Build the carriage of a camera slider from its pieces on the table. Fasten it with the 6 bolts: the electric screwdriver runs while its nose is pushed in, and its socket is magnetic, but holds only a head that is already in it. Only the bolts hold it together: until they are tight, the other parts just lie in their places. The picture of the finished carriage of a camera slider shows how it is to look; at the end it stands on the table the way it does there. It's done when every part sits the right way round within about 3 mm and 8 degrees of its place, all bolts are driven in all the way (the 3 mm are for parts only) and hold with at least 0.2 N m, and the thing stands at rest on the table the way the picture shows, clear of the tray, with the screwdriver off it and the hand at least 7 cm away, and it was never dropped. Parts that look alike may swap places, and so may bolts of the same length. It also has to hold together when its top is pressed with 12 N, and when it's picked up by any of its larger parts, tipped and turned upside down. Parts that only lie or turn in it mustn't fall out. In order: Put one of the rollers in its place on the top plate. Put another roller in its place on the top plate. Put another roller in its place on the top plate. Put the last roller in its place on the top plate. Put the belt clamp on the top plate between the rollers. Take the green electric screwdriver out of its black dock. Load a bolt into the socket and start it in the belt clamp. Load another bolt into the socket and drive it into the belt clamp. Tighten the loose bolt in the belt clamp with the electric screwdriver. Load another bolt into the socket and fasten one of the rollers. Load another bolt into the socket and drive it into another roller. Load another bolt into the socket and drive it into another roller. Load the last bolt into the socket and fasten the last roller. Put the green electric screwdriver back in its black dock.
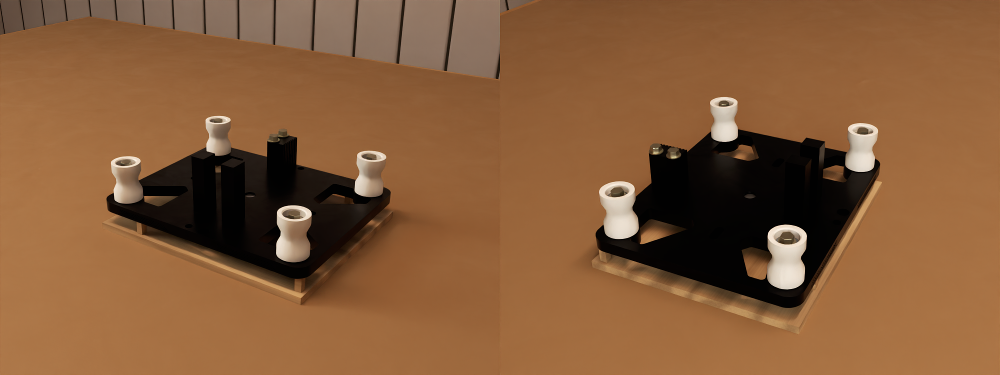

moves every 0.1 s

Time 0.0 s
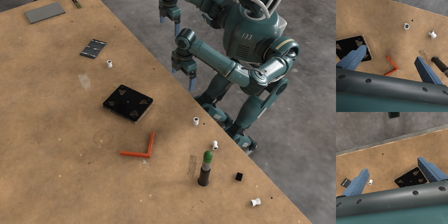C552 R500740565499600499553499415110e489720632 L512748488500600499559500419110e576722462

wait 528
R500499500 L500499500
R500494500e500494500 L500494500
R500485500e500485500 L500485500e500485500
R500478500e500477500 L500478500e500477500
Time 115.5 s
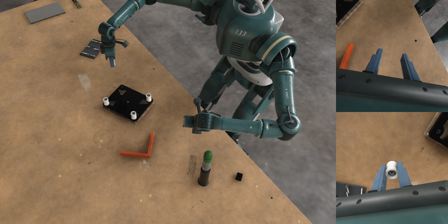C552 R427793558499600500509500400024e473727618 L523786459485583554599517501042e606744425

R521498456499501500500 L537503458486507499500
R520498458499501500500 L537504459486507499500
R519501460500501500500e495497474 L537505459486507499500
R518504463500501500500 L538506458486507499500
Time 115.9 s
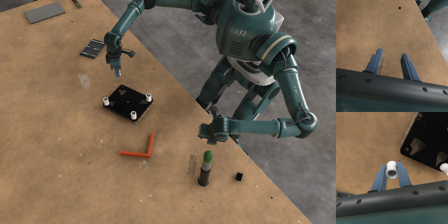C552 R435793541498600500507500400024e470727608 L539788440491592537598515488042e619739425

R515507469 L539506458486507498500
R511510478 L538506458486507498500
R506512487 L537505458486507498500
R502514493 L537505459486507497500
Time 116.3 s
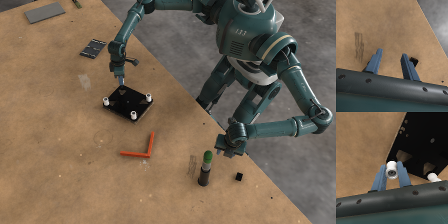C552 R439797532498600500507500400024e470728600 L556791422496598518596508475042e631735426

R500514498500501500500 L534506462487507497500
R499512500 L530508465489506498500
R499508500 L524511473491504498500e515500505
R500505500e500501499 L518515481493503498500
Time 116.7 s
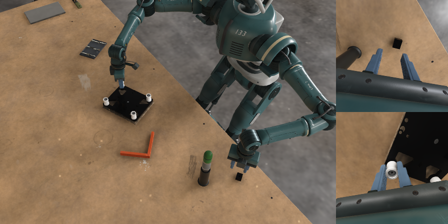C552 R439802532499600500506500400024e470731599 L568795409500600503594500467042e639733429

L510519489496502499500e505503502
L505520495498501500500
L503521499
L501516500
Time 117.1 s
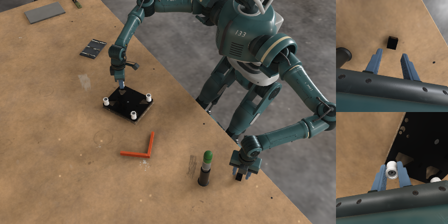C552 R439802532498600500506500400024e470731599 L570803406501600500594499465042e641734430

L499512501
L499507500
L499503500
L500501500
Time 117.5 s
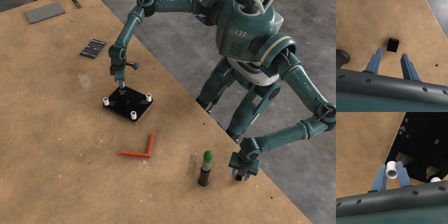C552 R439802532498600500506500400024e470731599 L570806407501600500594499465042e640735429

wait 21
R500502500
R499503500
R499503500
R500502500
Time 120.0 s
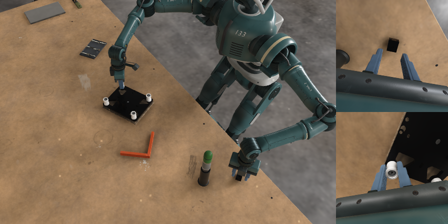C552 R439803532499600500506500400024e470732599 L570806407501600500594499465042e640735429

R500503500
R500503500
hold
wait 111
R500501500500500500515 L500501500
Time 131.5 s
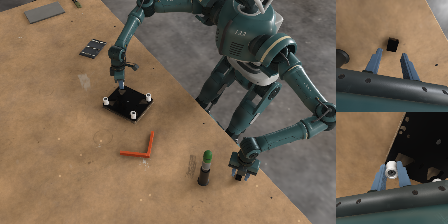C552 R439804532499600500506500400024e470732598 L570806407501600500594499465042e640735429

R500501500500500500512 L500503501
L500506501
L499509501
R500499500 L499512500
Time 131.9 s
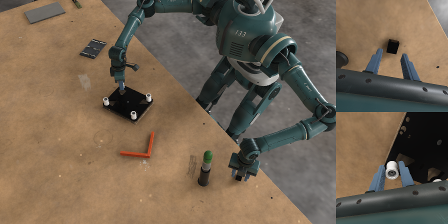C552 R439804532499600500506500400035e470732598 L570808407501600500594499465042e640735429

R500497500 L499513500
R500494500 L500511500
R500491500 L500508500
R500488500 L500504500500500500472
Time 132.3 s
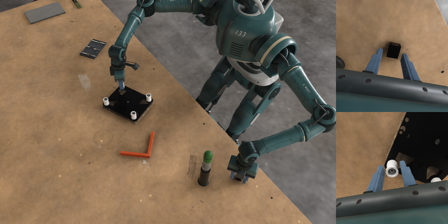C552 R439802532498600500506500400036e470731599 L570813407501600500594499465042e639737429

R501485500e500490502 L500502500
R502484499499500499500
R504482496498499499500
R507481493497499498500
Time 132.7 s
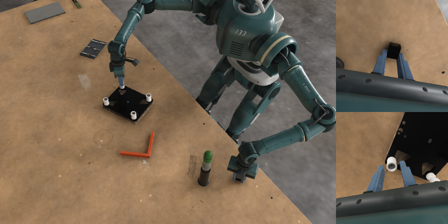C552 R440795531499600498506498400036e470728600 L570813407501600500594499465024e638736429

R510482490496499497500
R513484487494499496500 L500499500
R517485484492498495500 L500496500
R520486481491498494500 L500490500
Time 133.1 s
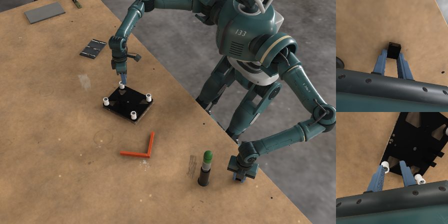C552 R445788526505599489508489401036e470726601 L570813407501600500594499465024e638736429

R524488477490497493500 L500483500
R527489474488497493500 L499477501
R527489473488497493500 L498471503501499500500
R527489474488497492500 L495469508502497499500
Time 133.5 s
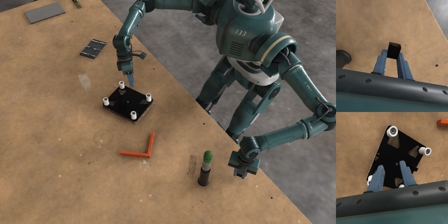C552 R456782516515595474510472404036e470728601 L569803408501600500594499466023e640734429

R527490473487497492500e500504499 L492470515503495499500
R526490473487497493500 L488474524505493500500
R527489473487498493500 L484478532507490500500
R528488472487498493500 L481482539509487499500
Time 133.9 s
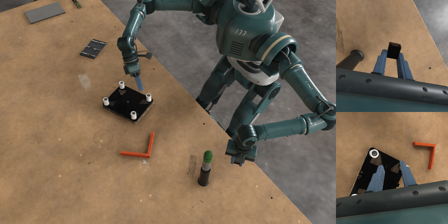C552 R467778504527587458510454412036e470730600 L564792417501600507597501476023e638733429

R528489473486498493500 L479484545509486498500
R528490473486497493500 L478484547510486498500
R528489473487497493500 L476484546510485498500
R527488473487498494500 L473485542510485497500
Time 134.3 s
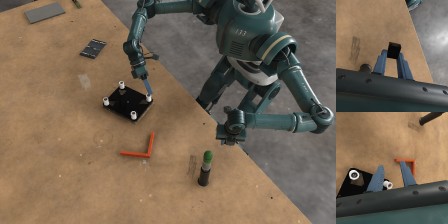C552 R479773493537574443508437423036e470735598 L555785437500598521600500498023e631735426

R526487474487498494500e500509493 L468486538510486497500e468504493
R524488476488498494500 L463485533510486497500
R520489479489499495500 L459484528509487496500
R517491483491499496500 L456484525509488496500
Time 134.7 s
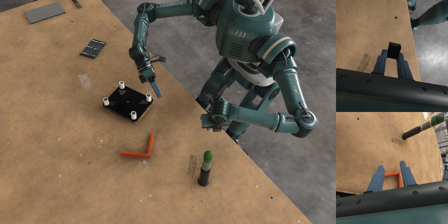C552 R489768483544559432503424436036e470740594 L539778451500594535598494517023e614737424

R514494487492499497500 L454486523508488496500
R512495490494499497500 L452486522508488496500
R509496492496499498500 L451486521509488496500
R506498495497500499500 L454488519508489496500
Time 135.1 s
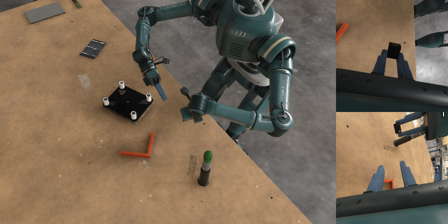C552 R495765478547551428501418443036e471743592 L519772461499588547593484533023e594738426

L458490518507490496500
R500500500 L465496516506491496500
L474504511505493497500
L483510507503496498500
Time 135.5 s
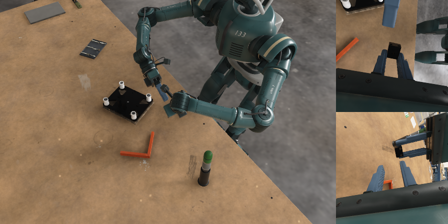C552 R495765478547550427501417444036e471743592 L504770468498584555587475543023e579738431

L490513504502498499500
L495512502
L498509500
L499505499
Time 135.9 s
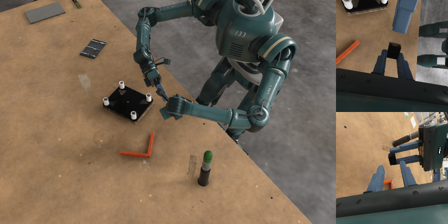C552 R495765478547550427501417444036e471743592 L501775469498583556586473544023e577741432

hold
hold
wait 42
R500500499
R501502497
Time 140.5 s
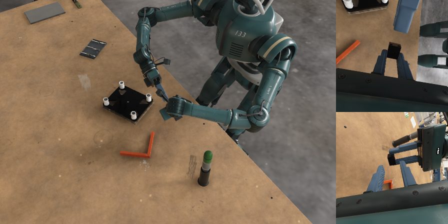C552 R495765477547550427501417444036e471743592 L501775469497583556586473544023e577741432

R503503494
R505505492
R507506491
R508508490
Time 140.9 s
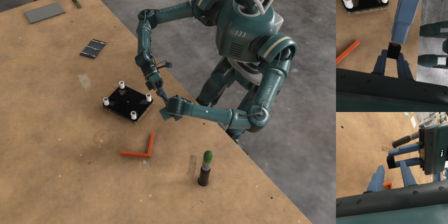C552 R498767474547550427501417444036e471744589 L501775468497583556586473544023e577741432

R507508490
R507507491
R505505494
R503503496500500500474
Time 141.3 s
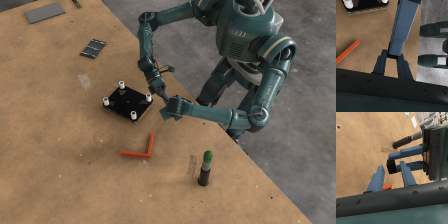C552 R500770471547550427501417444035e472746585 L501775468497583556586473544023e577741432

R501501498
hold
hold
R500500500
hold
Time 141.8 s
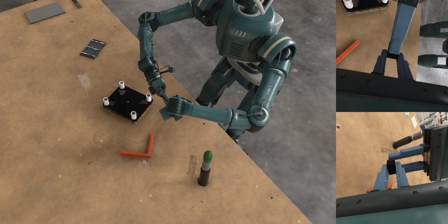C552 R500770470547550427501417444018e472746584 L501775468497583556586473544023e577741432

L500501500500500500515
L500501500500500500513
hold
hold
hold
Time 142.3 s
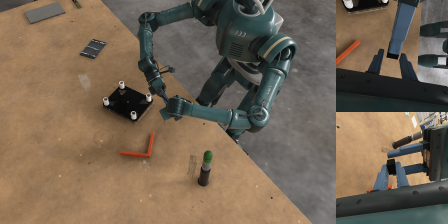C552 R500770470547550427501417444018e472746584 L501776468497583556586473544036e577741432

R499499502
R498498503 L500499500
R496497506502501499500 L500497499
R493497509505503497500 L500495497
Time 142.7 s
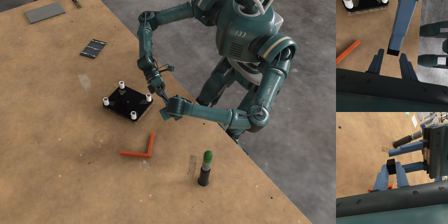C552 R499769472546551428499418442018e472745586 L501775468497583556586473544036e577741432

R490499513509505495500 L500490493
R486502516512508493500 L501486490
R484505518516512491500e496481510 L503482486499498499500
R483507519520515489500 L506480481497495498520
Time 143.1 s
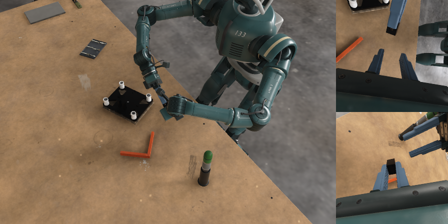C552 R493771479543560432481433428018e470740590 L502768463497583555585473546037e577738431

R483508519522517489500 L509480475495490496500
R483510520522519489500 L511483472494485494500
R483510521522520490500 L515487469492480493500
R484509522522521490500 L519490466490476492500e526484490
